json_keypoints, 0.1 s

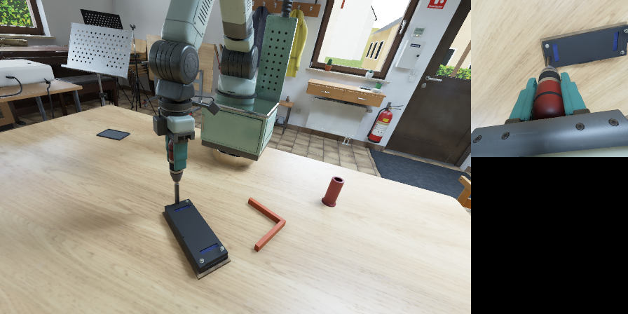R 418 -18 177, 0 0 -100, 56 83 0, 35. Camera 804 250 458, -84 -25 -49, -35 93 12
{"arm": {"points": [417.5, -17.7, 296.6, 402.4, -40.4, 176.6, 432.7, 5.0, 176.6]}}

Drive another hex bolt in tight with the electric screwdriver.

{"arm": {"points": [416.7, -17.1, 292.7, 404.8, -35.3, 172.6, 429.5, 1.7, 172.8]}}
